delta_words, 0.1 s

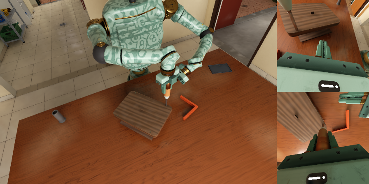R 82 599 527, 0 100 0, 79 0 61, 34. L 105 707 656, -80 51 -32, -37 0 93, 2. Base. Camera 840, -9 75 65, 99 11 0

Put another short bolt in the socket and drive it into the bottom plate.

R down 4 tipaway 0 close 10 L left 1 down 1 near 2 tipaway 0 open 2 B500500500
